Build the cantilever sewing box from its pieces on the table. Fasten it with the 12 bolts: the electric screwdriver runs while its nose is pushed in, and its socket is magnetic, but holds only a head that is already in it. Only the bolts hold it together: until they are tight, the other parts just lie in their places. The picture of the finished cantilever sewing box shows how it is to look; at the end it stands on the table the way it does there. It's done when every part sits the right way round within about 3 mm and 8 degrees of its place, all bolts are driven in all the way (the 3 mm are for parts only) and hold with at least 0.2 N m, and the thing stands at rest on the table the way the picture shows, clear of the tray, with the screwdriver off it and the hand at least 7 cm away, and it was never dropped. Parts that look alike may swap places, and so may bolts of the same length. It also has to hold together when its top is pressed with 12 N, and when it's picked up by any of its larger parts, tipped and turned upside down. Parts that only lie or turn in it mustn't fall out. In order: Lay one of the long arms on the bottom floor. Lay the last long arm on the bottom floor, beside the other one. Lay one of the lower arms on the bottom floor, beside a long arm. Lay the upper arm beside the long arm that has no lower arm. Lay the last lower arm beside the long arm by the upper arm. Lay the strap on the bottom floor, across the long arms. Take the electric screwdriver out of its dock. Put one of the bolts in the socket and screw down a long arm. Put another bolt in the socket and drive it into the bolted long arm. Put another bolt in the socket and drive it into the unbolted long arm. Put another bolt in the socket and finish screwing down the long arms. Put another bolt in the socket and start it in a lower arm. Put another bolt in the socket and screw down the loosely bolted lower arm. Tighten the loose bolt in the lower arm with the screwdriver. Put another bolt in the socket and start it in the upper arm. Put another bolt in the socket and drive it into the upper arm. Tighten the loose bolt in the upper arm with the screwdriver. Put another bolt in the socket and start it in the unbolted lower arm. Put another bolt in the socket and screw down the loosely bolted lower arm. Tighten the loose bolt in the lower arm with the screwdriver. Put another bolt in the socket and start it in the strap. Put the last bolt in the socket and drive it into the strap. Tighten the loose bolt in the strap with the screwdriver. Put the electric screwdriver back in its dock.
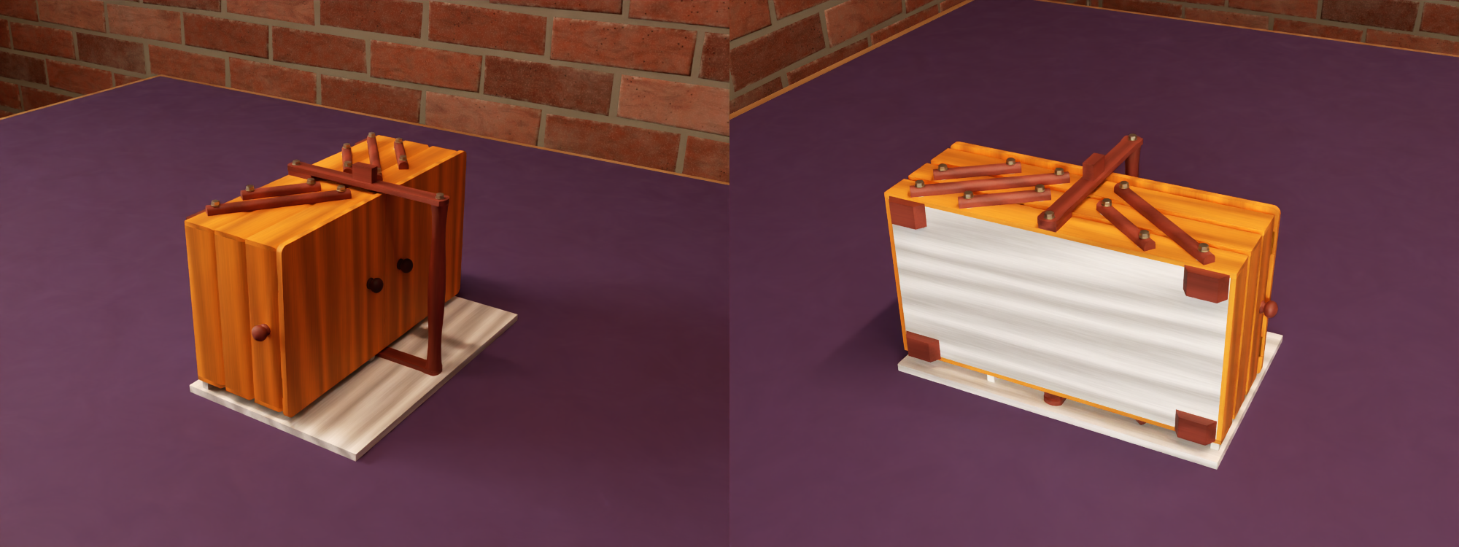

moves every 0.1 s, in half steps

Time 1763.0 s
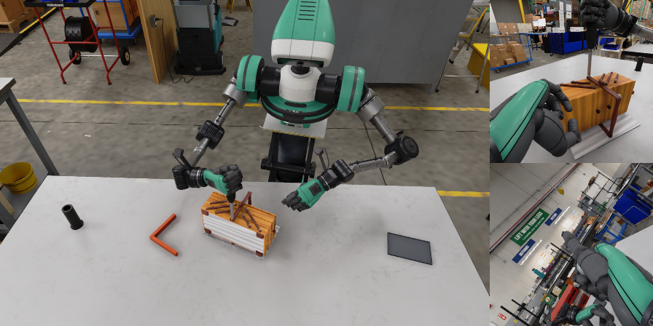C543 R501666427591479535533486407000t568594580i522533566m505530559r489528554l473533565e465704512 L535720439435574517554530578005t517467607i518438608m506456574r490459566l479461559e652710490

R508482514 L501498513
R516482530
R525484553
R536488574
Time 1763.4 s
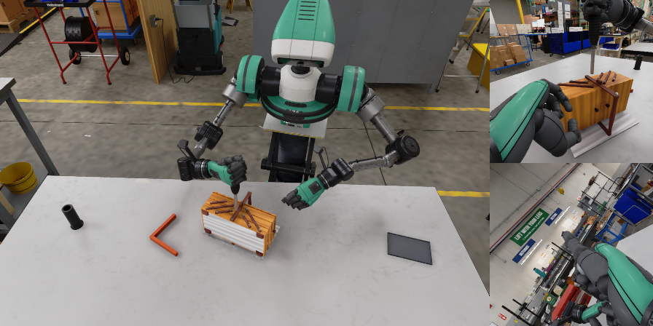C543 R505663435591479535532486406000t568594580i522533566m505530559r489528554l473533565e463708517 L535720440435574516555531578005t517467607i518438608m506456574r490459566l479461559e653709491

R543492589e475550570
R546496589
R544500583
R535504565
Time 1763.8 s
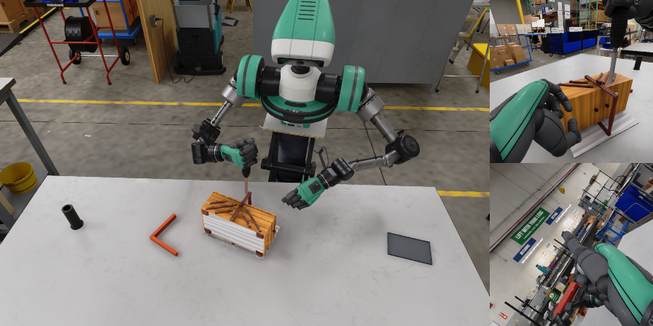C543 R515663452592479534532486406000t568594580i522533566m505530559r489528554l473533565e459718531 L535720440435574516555531578005t517467607i518438608m506456574r490459566l479461559e653709491

R523510542
R511510521
hold
hold
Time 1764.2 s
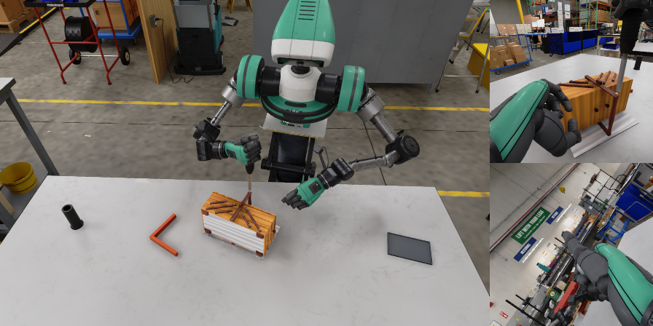C543 R517664456591479535532486406000t568594580i522533566m505530559r489528554l473533565e458721536 L535720440435574516555531578005t517467607i518438608m506456574r490459566l479461559e653709491

hold
hold
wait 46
R500502500
R499506498
